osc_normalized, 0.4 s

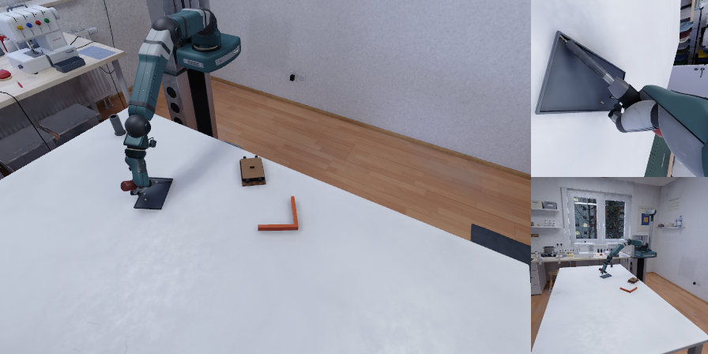R 238 -738 35, -45 -44 -78, 87 -41 -27, 0, tips 35 65 102, 20 40 65, 5 40 63. Base. Camera 942 -1101 780, -31 63 -71, 89 46 2

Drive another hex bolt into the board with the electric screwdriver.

[-0.097, 0.036, -0.011, -0.030, -0.107, -0.144, 1.00, 0.000, 0.000, 0.000, 0.000, 0.000, 0.000, 0.000, 0.000, 0.000, 0.000, 0.000, 0.000]
